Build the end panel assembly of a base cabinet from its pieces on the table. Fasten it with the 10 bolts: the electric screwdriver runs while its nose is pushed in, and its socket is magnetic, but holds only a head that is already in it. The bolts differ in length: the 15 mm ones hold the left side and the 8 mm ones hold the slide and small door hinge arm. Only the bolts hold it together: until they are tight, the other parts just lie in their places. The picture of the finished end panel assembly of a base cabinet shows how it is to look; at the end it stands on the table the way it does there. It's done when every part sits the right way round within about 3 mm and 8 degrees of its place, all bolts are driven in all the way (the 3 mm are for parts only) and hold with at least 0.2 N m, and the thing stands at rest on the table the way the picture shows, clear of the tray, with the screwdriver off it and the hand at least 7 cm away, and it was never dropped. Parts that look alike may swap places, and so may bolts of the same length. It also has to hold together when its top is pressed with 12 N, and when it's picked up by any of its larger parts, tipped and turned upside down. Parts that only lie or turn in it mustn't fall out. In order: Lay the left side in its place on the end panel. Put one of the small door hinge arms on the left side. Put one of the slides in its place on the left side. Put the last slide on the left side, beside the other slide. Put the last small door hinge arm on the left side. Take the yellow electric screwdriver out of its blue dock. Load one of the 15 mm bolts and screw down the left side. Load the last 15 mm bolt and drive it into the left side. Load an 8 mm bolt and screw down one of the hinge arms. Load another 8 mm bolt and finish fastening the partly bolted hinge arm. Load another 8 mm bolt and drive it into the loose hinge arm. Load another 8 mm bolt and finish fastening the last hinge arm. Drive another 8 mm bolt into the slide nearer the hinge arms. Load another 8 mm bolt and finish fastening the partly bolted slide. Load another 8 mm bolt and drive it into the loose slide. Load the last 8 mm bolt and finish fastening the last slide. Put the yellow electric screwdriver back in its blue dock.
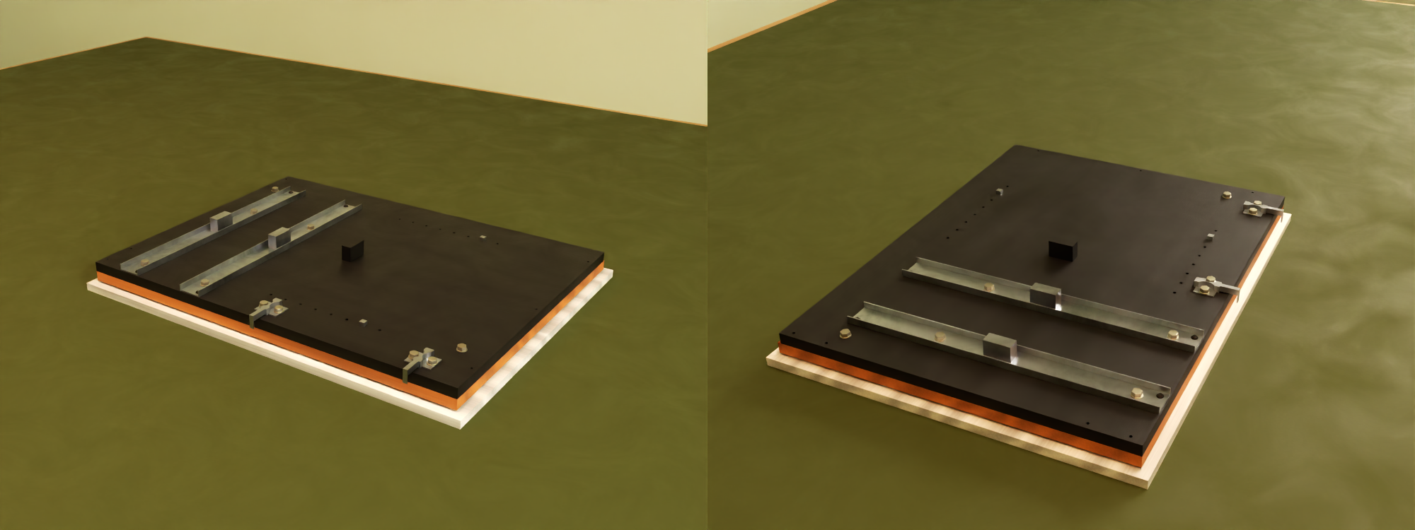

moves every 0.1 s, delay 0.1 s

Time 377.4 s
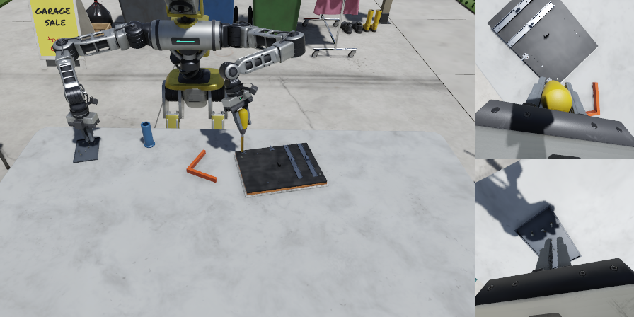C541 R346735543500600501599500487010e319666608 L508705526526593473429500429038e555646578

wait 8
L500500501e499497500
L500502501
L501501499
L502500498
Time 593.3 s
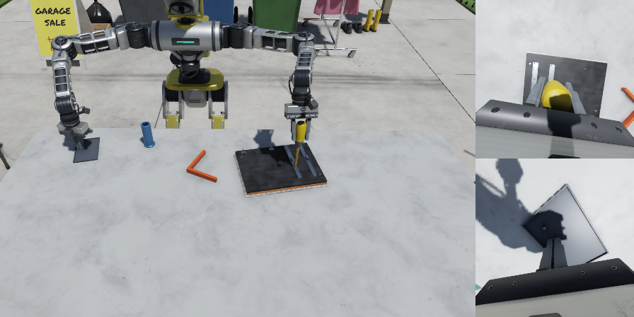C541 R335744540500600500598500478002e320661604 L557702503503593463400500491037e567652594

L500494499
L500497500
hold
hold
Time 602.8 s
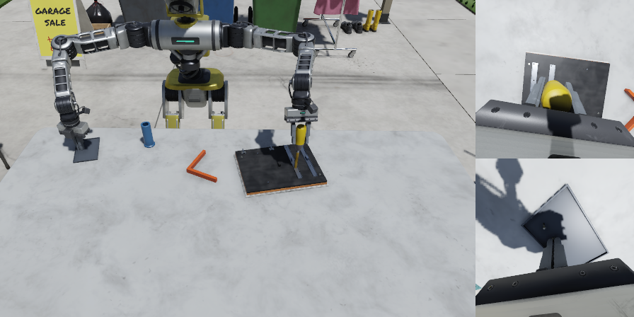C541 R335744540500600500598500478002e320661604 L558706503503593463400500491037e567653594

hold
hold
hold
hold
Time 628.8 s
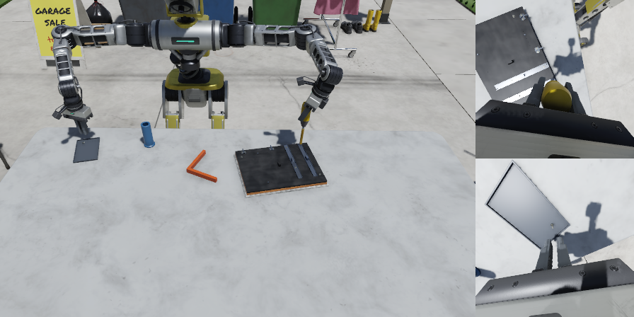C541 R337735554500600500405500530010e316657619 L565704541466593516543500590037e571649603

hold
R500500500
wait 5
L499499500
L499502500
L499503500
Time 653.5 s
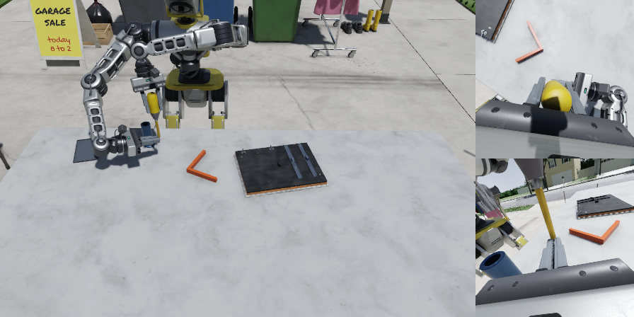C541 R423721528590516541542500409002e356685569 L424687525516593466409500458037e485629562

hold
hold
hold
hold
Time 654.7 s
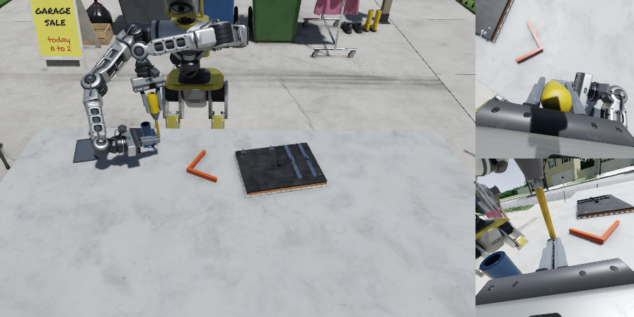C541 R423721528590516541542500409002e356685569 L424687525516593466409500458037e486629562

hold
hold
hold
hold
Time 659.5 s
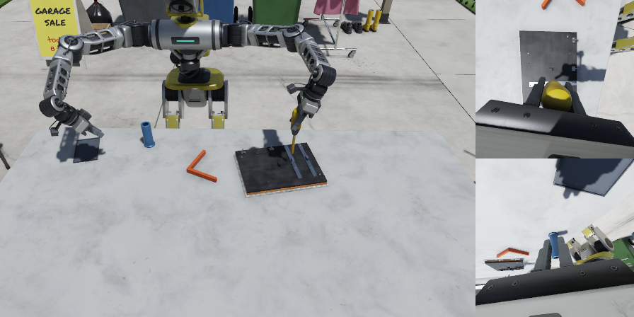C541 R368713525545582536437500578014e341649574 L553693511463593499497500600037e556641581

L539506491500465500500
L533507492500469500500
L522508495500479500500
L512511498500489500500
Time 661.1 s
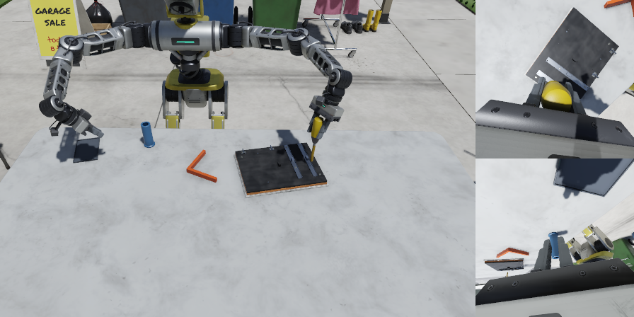C541 R368713525545582536437500578014e341650574 L570700507469593479443500582037e561646586

hold
hold
hold
hold
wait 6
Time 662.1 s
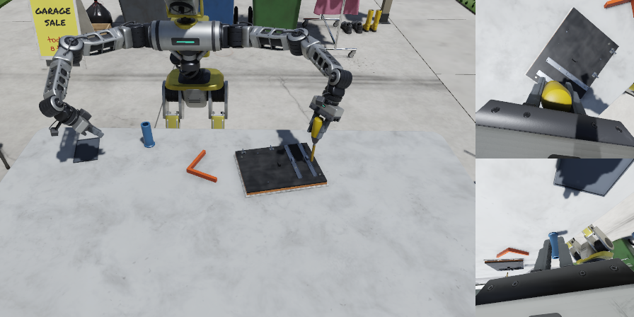C541 R368713525545582536437500578014e341650574 L570700507469593479443500582037e561646586

hold
hold
hold
hold
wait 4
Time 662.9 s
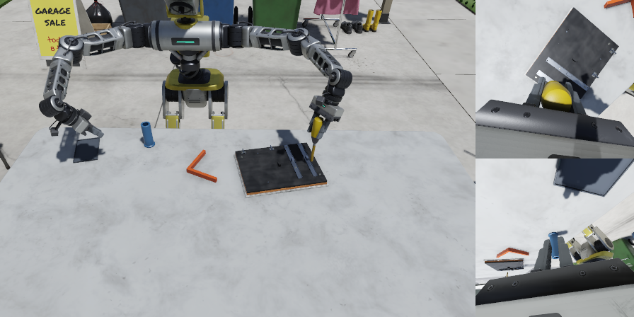C541 R368713525545582536437500578014e341650574 L570700507469593479443500582037e561646586

hold
hold
hold
hold
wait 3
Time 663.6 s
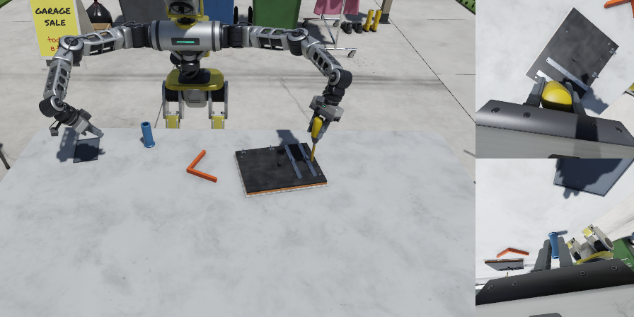C541 R368713525545582536437500578014e341650574 L570700507469593479443500582037e561646586

hold
hold
hold
hold
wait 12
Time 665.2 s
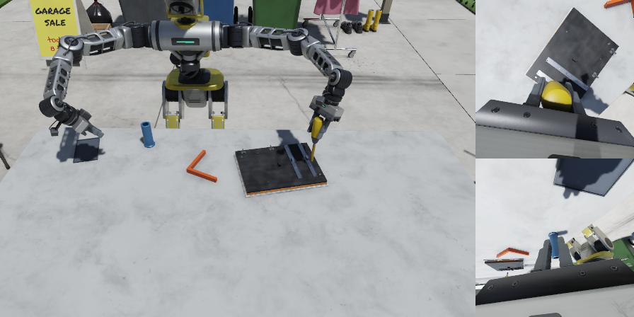C541 R368713525545582536437500578014e341650574 L570700507469593479443500582037e561646586

hold
hold
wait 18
L500500500
L500502500
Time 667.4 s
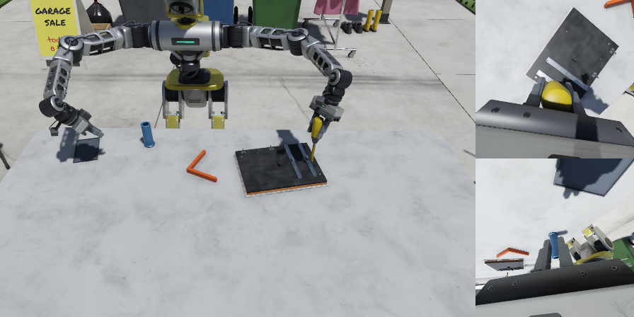C541 R368713525545582536437500578014e341650574 L570700507469593479443500582037e561646586

L499504500
L499506500
L499508500
L500506500
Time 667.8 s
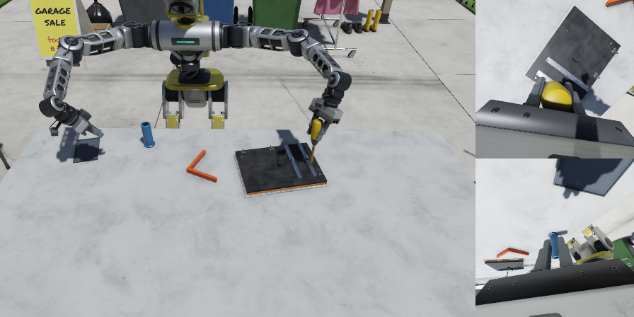C541 R368713525545582536437500578014e341650574 L570703507469593478443500582037e561647586

hold
L500499500
hold
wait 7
L499498501
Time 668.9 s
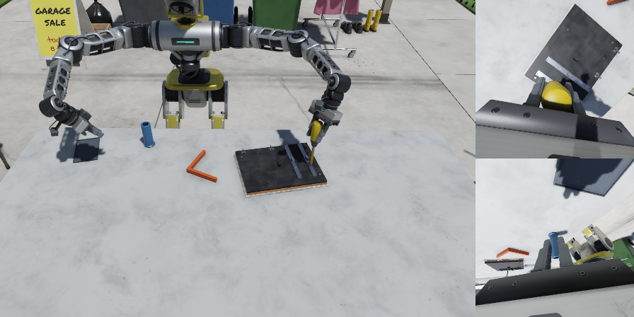C541 R368713525545582536437500578014e341650574 L570704507469593479443500582037e561648586

L499499501
L500501500
L500502500
L499502500
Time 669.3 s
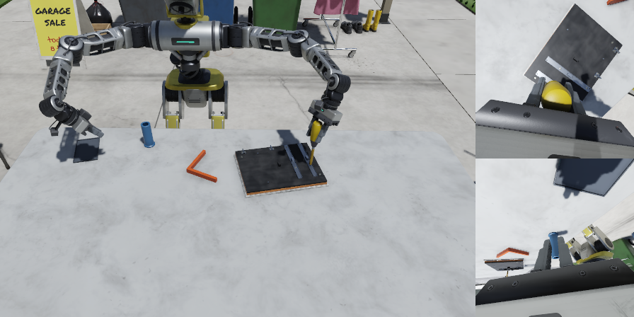C541 R368713525545582536437500578014e341650574 L570705507469593479443500582037e561648586

hold
L500499501
hold
hold
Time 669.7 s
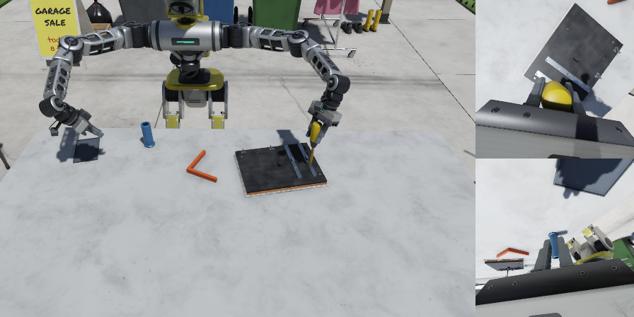C541 R368713525545582536437500578014e341650574 L570705507469593479443500582037e562648586

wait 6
L500499500
L500501500
hold
L499501498
hold
hold
L502500501
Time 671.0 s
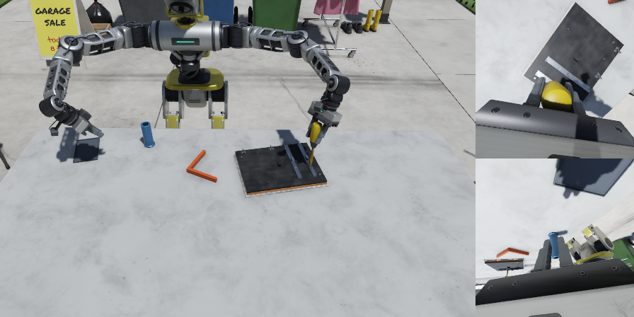C541 R368713525545582536437500578014e341650574 L569705507470593479443500583037e561648585

L504500502
L504500503
L501500502
L498500502
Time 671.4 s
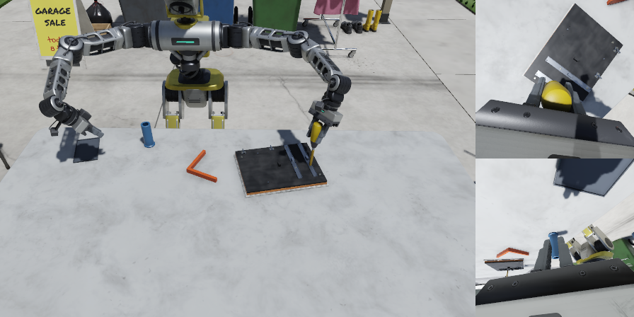C541 R368713525545582536437500578014e341650574 L570705507468592478444500583037e562649586

L496500501
L497500501
L499500500
L501500499
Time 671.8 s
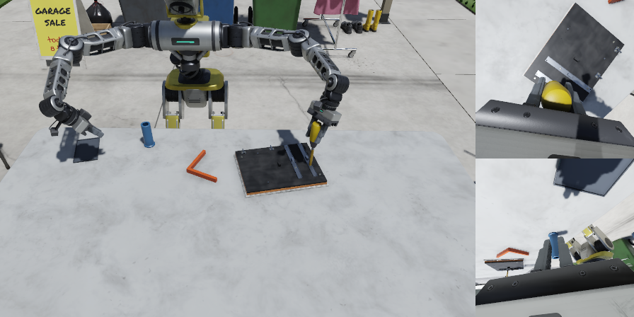C541 R368713525545582536437500578014e341650574 L569705507470593478443502582037e562648587

L502500498
L502500498
L501500500
L500500502
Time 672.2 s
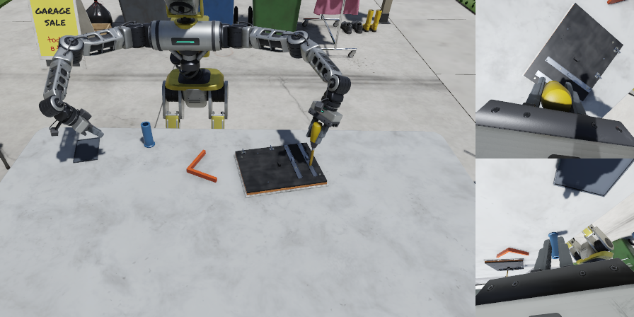C541 R368713525545582536437500578014e341650574 L570705507469593479444500583037e561649585

hold
hold
hold
hold
hold
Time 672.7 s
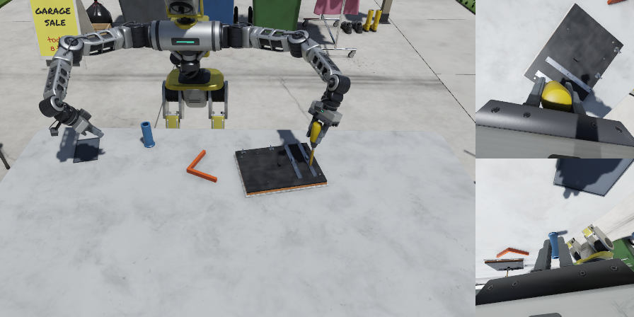C541 R368713525545582536437500578014e341650574 L570705507469593478443501582037e562648586

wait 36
L500500501
hold
L500501501
L501502502
L501505502
L501506502
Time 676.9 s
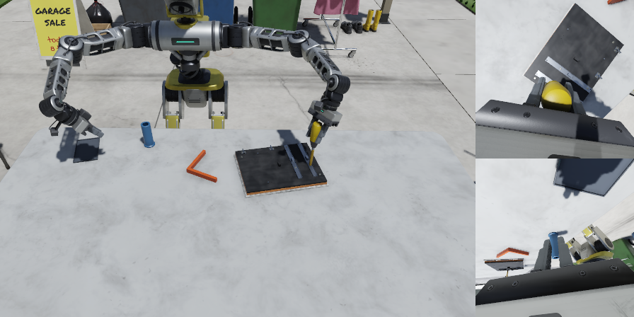C541 R368713525545582536437500578014e341650574 L570705507469592477443501582037e562649587

L501506502
hold
L501505501
hold
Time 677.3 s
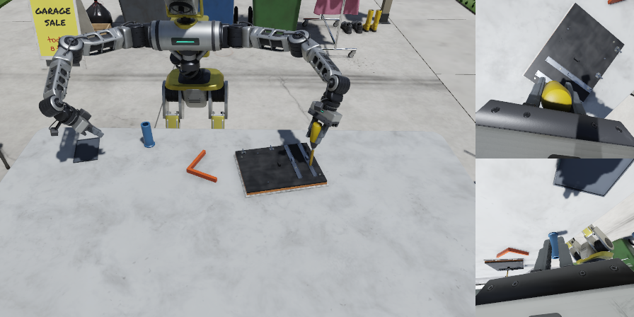C541 R368713525545582536437500578014e341650574 L570706507469592477443501582037e562649587

L500505501
hold
L501505501
L501505501
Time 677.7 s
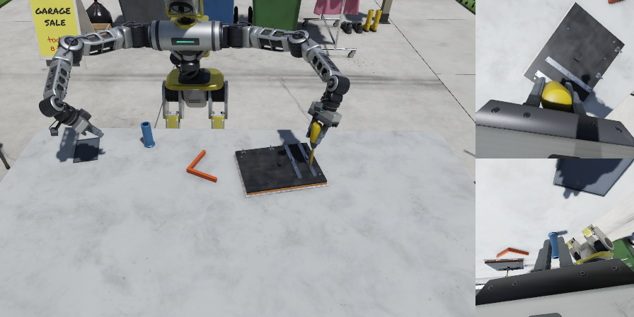C541 R368713525545582536437500578014e341650574 L570706507469592477443501582037e562649587

hold
hold
hold
hold
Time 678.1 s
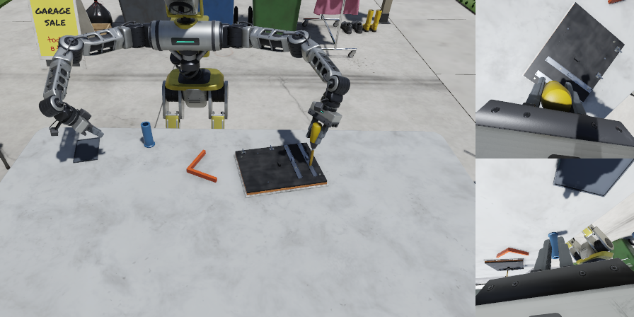C541 R368713525545582536437500578014e341650574 L570706507469592477443501582037e562649587

L501505501
hold
hold
L500505501
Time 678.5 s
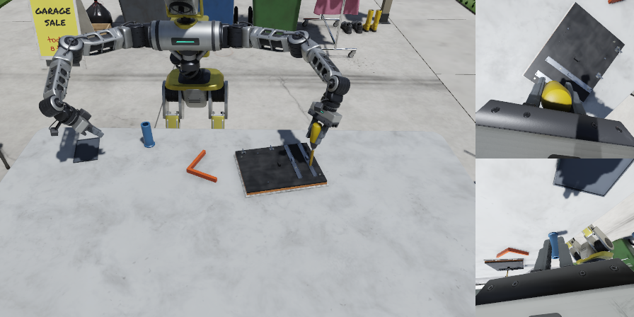C541 R368713525545582536437500578014e341650574 L570707507469592477443501582037e562649587

hold
hold
hold
hold
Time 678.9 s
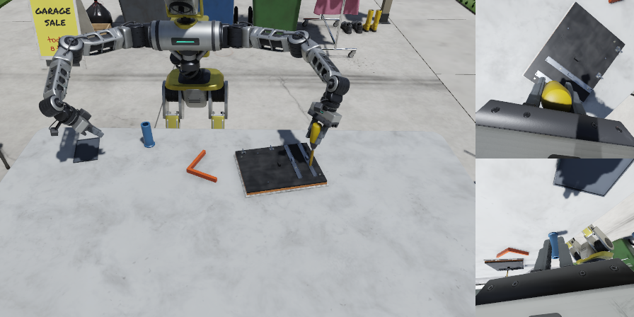C541 R368713525545582536437500578014e341650574 L570707507469592478443501582037e562649587

L500505501
hold
hold
hold
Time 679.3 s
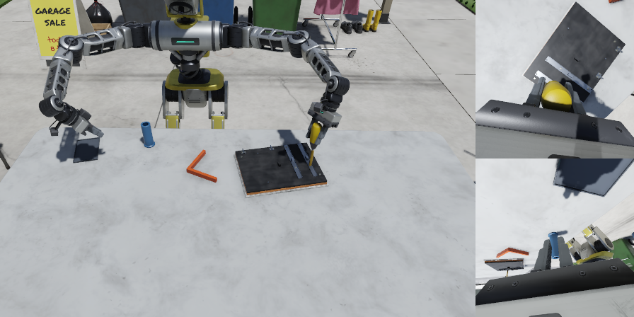C541 R368713525545582536437500578014e341650574 L570707507469592478443501582037e562649587

hold
hold
hold
hold
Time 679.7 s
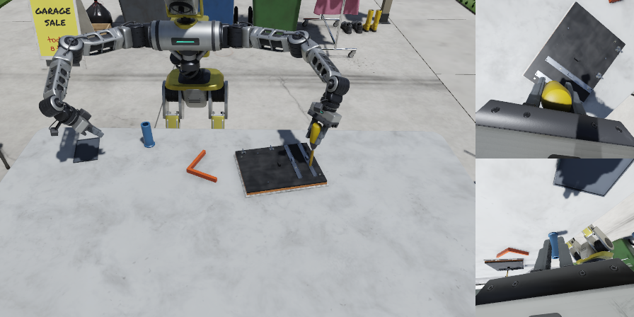C541 R368713525545582536437500578014e341650574 L570707507469592478443501582037e562649587

hold
hold
hold
hold
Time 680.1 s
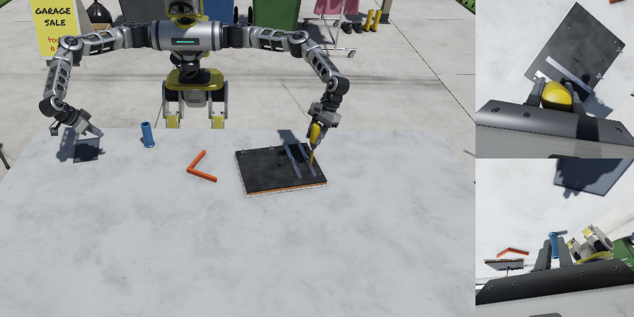C541 R368713525545582536437500578014e341650574 L570707507469592477443501582037e562649587

hold
hold
hold
hold
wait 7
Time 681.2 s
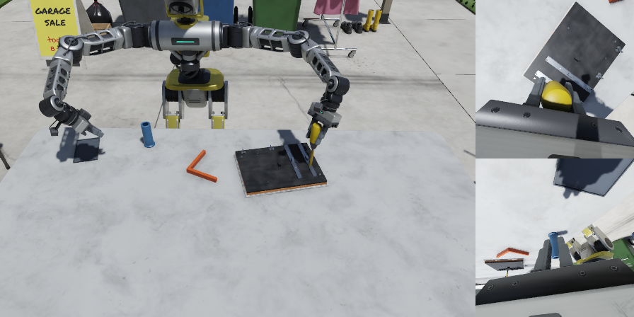C541 R368713525545582536437500578014e341650574 L570707507469592478443501582037e562649587

hold
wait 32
L500503501
L500502501
L500502501
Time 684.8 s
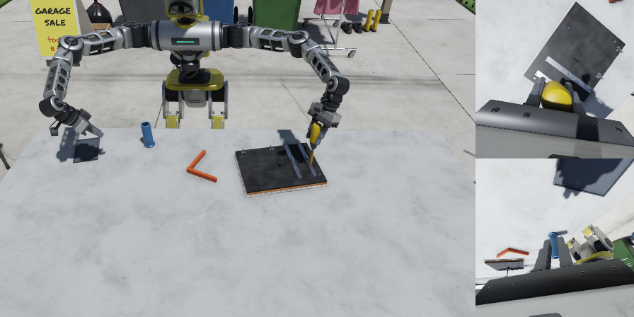C541 R368713525545582536437500578014e341650574 L570707507469593478443501582037e562649587

L500501501
hold
hold
hold
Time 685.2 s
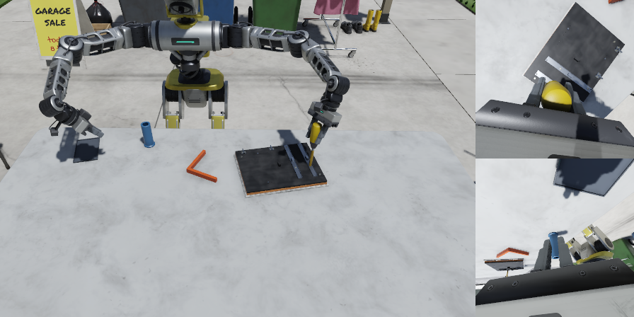C541 R368713525545582536437500578014e341650574 L570706507469593478443501582037e562649587

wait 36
L500503501
L500504501
L501505501
L501506501
L500506501
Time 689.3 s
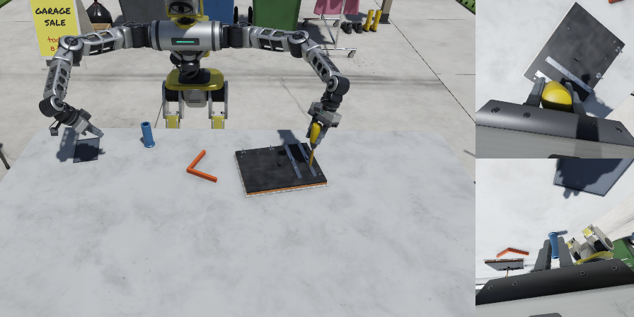C541 R368713525545582536437500578014e341650574 L570707507469592478443501582037e562649587

L500506502
hold
hold
hold
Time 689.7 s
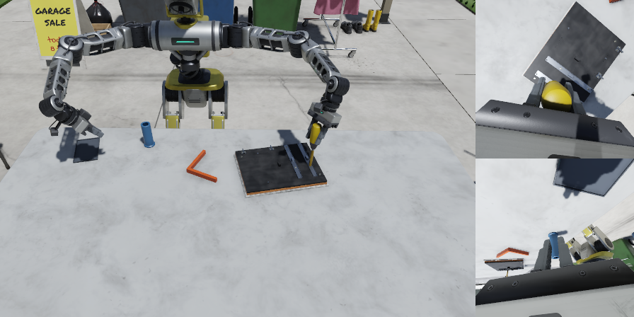C541 R368713525545582536437500578014e341650574 L570707507469592477443501582037e562649587

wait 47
L500505501
L500503501
L500499501
L499495501
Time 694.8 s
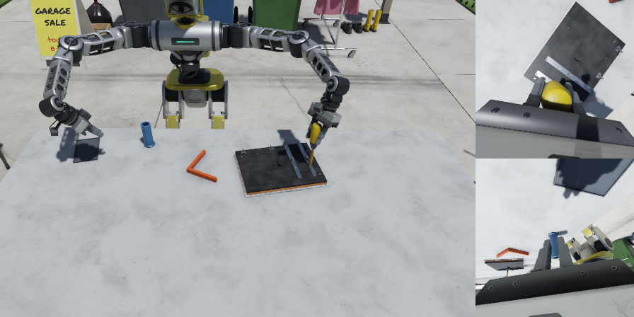C541 R368713525545582536437500578014e341650574 L570706507469592478443501582037e562649587

L499489501
L497481501
L487474502501502500500
L474473504500504500500
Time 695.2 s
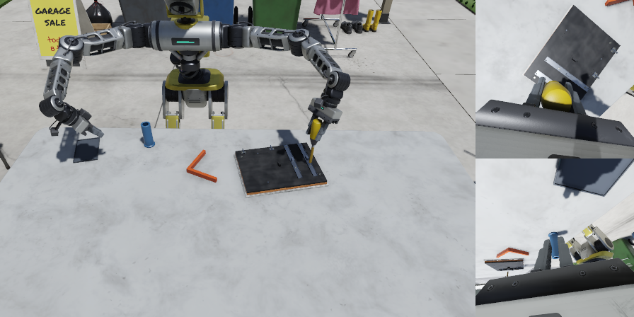C541 R368713525545582536437500578014e341650574 L569701508469593479444500583037e562647587

L461471508499505500500
L451470512500506501500
L449473512500507501500e503486511
L450476512500507500500
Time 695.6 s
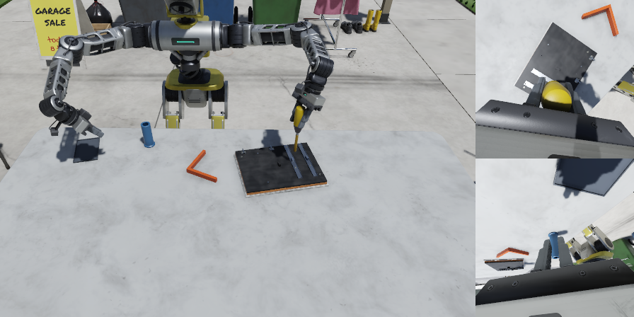C541 R368713525545582536437500578014e341650574 L550689511467593482451500587037e564642593

L451478512500507500500
L451479512500507501500
L452481512500506501500
L453482512500506501500
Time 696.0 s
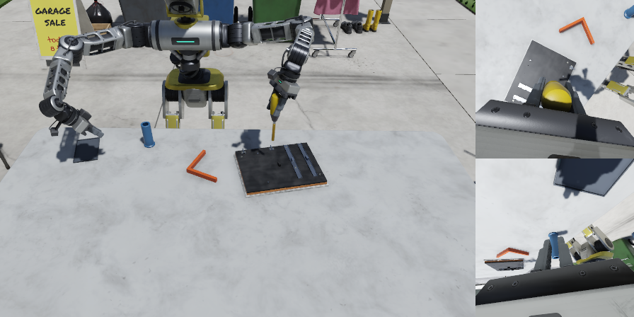C541 R368713525545582536437500578014e341649574 L529680516466593485460500592037e564637595

L454484513500507500500e492486495
L453485514500507500500
L452487515500507500500
L451488514500507501500
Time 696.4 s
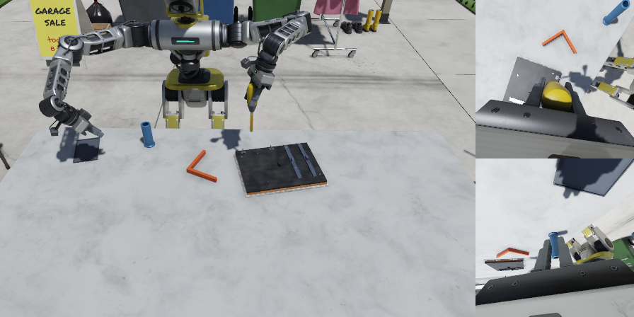C541 R368713525545582536437500578014e341649574 L508674522465593488469500595037e561631593

L451489514500506501500
L452490515501506500500e482485489
L453491514500507500500
L452493513500507500500
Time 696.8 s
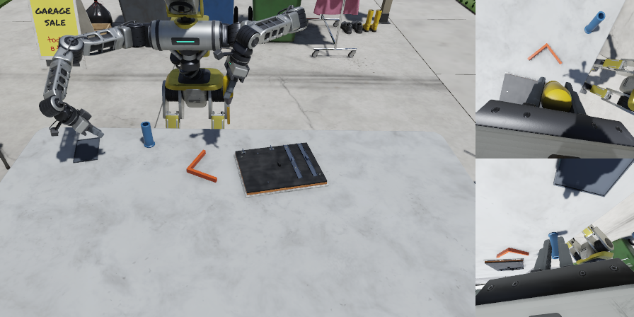C541 R368713525545582536437500578014e341650574 L484669529463593493480500598037e552624586

L452495513500506501500
L452497513500506501500
L451499514500507500500
L449501516500507500500e468487485
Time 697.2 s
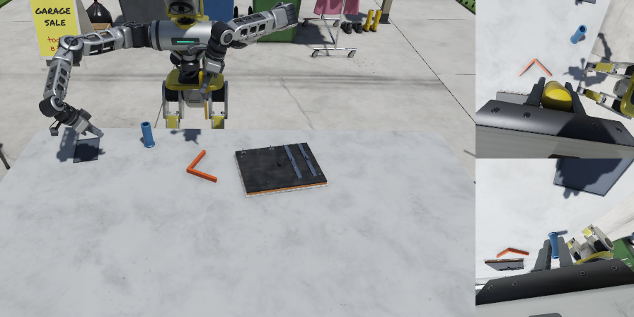C541 R368713525545582536437500578014e341649574 L465668534463593496489500599037e544621581

L449503516500507501500
L450504514500507501500
L451506512500506500500
L452507512500506500500
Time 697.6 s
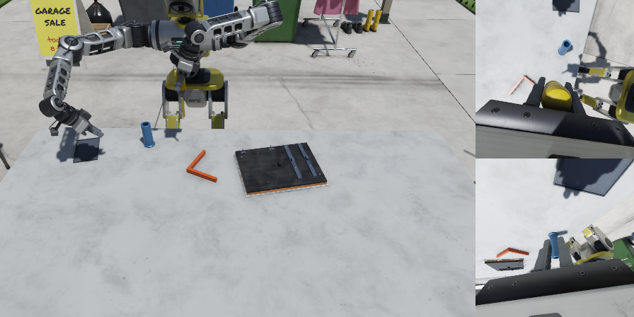C541 R368713525545582536437500578014e341649574 L440671541463593501501499600037e525616572

L454507512500506501500
R500500500 L456508511499506501500
L460508509499504500500
L465507507500502500500
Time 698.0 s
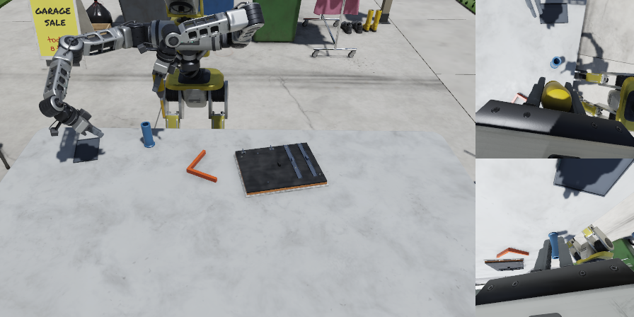C541 R368713525545582536437500578014e341649574 L422674545462593503508500600037e512616568

L469504505
L472504505
L474505505
L477507505
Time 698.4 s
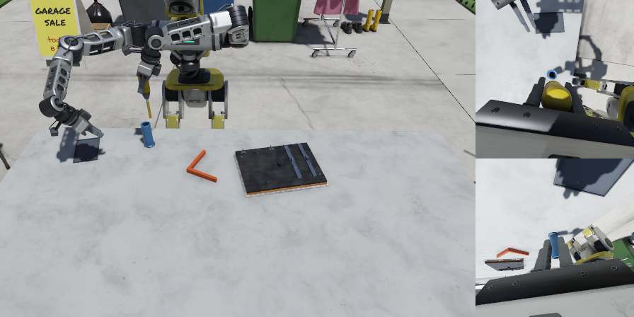C541 R368713525545582536437500578014e341649574 L408677548462593504509499600037e499617566

L486510503
L495513501
L499516501500501500500
L500518501
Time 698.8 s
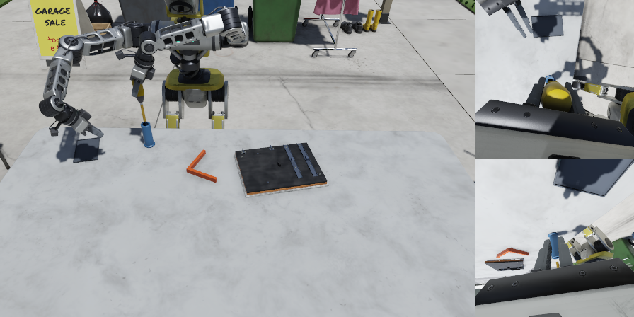C541 R368713525545582536437500578014e341649574 L403682549462593504509500600037e492619566

L500521501
L500524500
L500528500
L500529501
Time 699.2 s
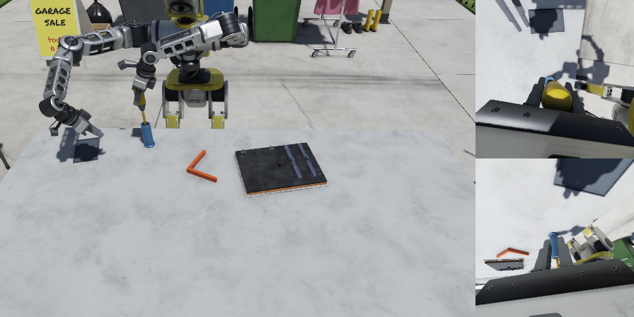C541 R368713525545582536437500578014e341649574 L403694549462593504510500599037e491624563

L501528501
L501525500
L501519500
L501514501
